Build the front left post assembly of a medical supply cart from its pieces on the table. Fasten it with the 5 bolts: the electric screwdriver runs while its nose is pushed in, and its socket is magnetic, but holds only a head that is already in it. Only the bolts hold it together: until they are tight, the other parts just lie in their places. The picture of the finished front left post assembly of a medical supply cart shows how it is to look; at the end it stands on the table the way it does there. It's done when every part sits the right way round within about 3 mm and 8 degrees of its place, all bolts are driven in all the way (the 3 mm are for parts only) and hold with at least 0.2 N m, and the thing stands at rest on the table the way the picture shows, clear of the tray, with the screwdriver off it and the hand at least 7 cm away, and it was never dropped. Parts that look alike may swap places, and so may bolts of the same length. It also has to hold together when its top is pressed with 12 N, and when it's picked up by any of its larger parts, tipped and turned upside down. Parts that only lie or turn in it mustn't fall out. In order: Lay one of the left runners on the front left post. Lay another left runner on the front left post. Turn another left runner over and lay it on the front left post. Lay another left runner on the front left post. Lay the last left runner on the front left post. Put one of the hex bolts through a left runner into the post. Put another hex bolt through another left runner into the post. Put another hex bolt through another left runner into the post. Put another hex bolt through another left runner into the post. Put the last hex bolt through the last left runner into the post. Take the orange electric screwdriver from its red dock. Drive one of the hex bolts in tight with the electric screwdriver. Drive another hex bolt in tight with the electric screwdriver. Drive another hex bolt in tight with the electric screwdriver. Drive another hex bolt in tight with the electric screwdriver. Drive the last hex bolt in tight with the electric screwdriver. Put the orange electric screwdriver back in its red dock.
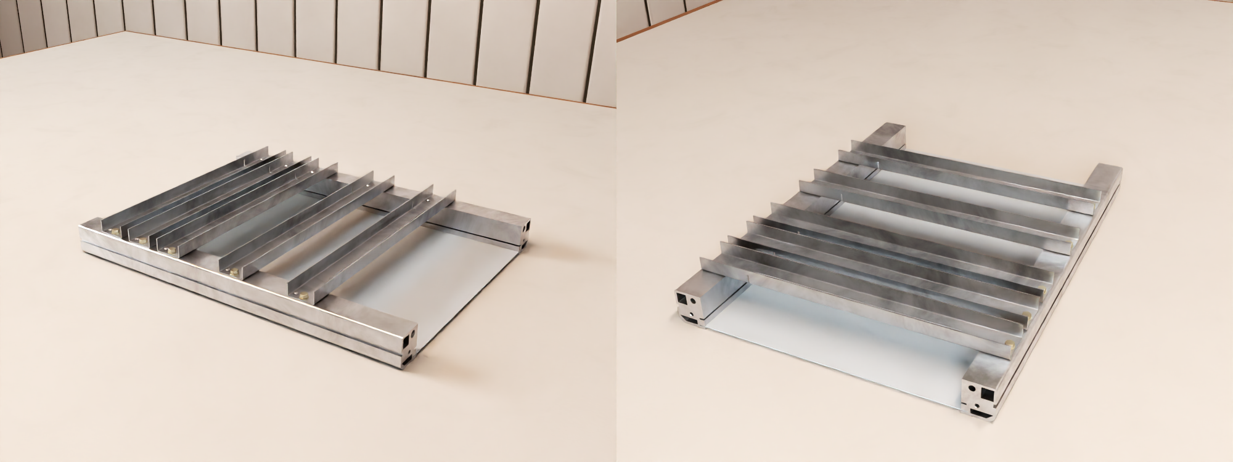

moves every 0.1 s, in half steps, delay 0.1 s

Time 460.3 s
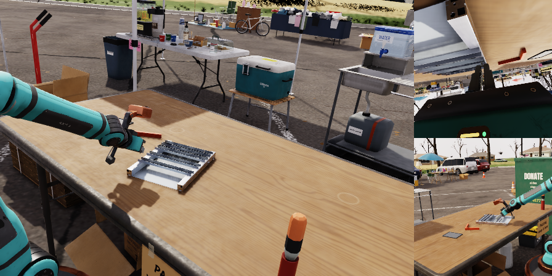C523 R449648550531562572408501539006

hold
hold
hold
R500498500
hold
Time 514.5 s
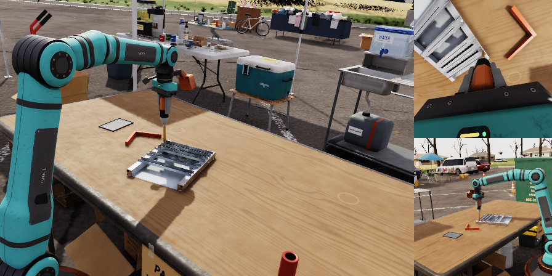C523 R466621590502600500429501570034

hold
hold
hold
hold
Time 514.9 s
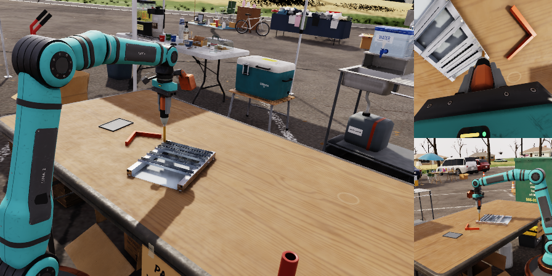C523 R466621590502600500429501570034

hold
hold
hold
hold
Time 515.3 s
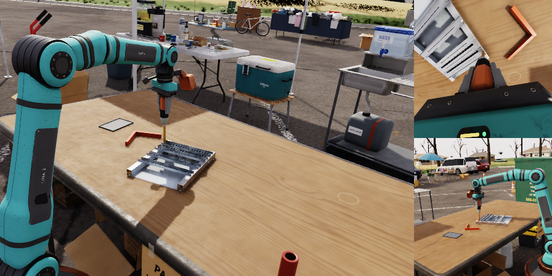C523 R466621590502600500429501570034

hold
hold
hold
hold
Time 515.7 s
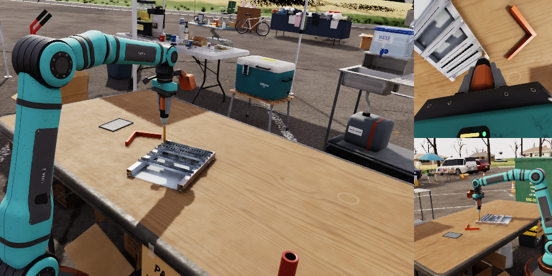C523 R466621590502600500429501570034

hold
hold
hold
hold
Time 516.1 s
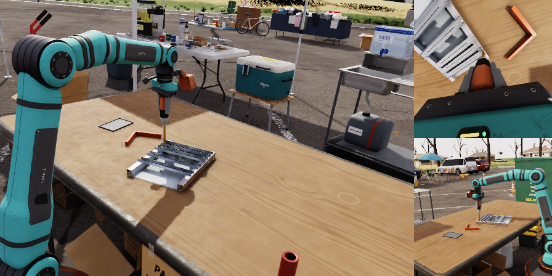C523 R466621590502600500429501570034

hold
hold
hold
hold
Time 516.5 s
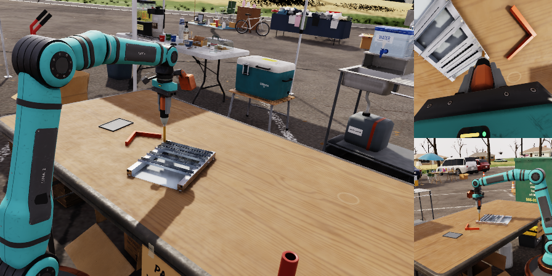C523 R466621590502600500429501570034

hold
hold
hold
hold
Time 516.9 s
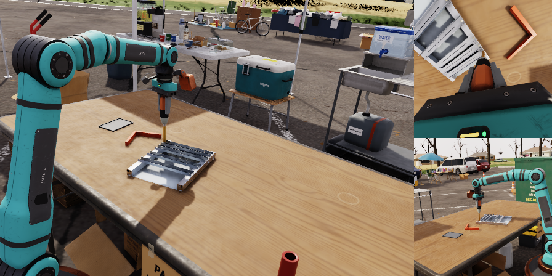C523 R466621590502600500429501570034

hold
hold
R499502498
R499492496
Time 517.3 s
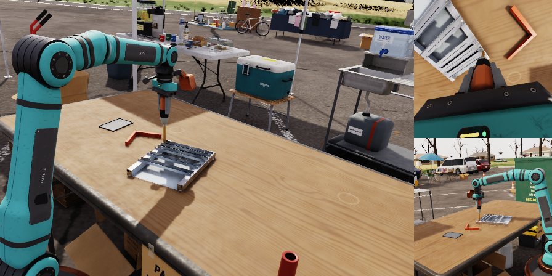C523 R466621590502600500429501570034

R501482496
R502468494
R501460490
R496460478
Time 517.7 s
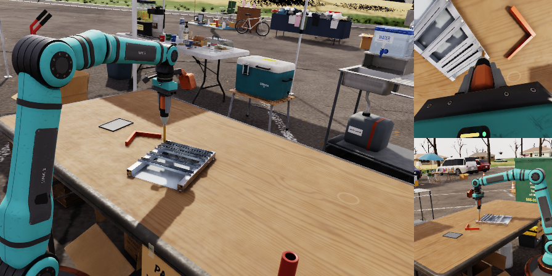C523 R466620591501600500429501570034

R490472470
R490486470
R491492474
R494496484
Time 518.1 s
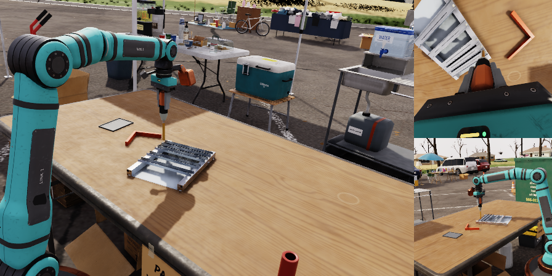C523 R465615587502600499429502570034

hold
hold
hold
hold
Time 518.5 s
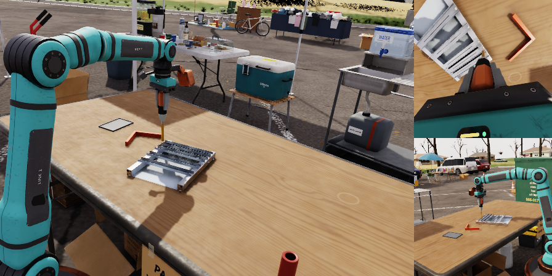C523 R464615585502600499429502570034

hold
hold
hold
hold
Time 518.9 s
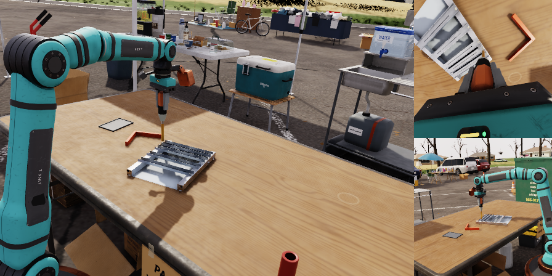C523 R464615585502600499429502570034

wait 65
R497498495
R496500493
R493504489
R492506491
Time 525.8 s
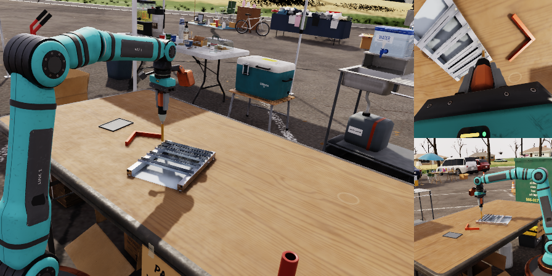C523 R464616585502600499429502570034

R494508494
R495508494
R497506497
R499504498
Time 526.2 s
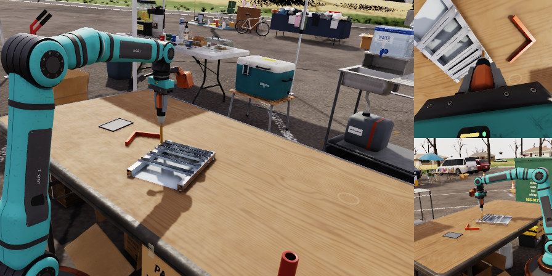C523 R463617584502600499429502570034

R501504498
R501504498
R501504498
R501504498
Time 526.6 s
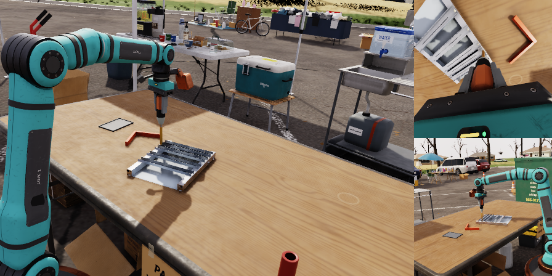C523 R463619584502600499429502570034

R501496498
hold
hold
hold
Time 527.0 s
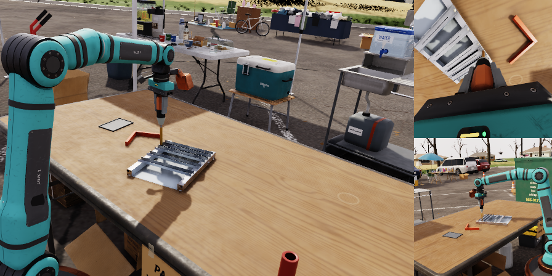C523 R463619584502600499429502570034

hold
hold
hold
hold
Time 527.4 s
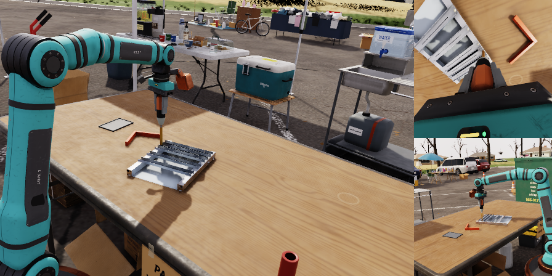C523 R463619584502600499429502570034

hold
hold
R499494498
hold
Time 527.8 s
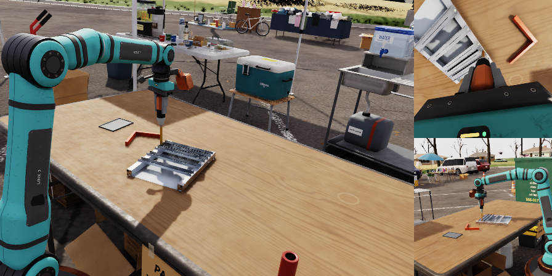C523 R463619584502600499429502570034

R497494495
R496496493
R497496491
R497494491
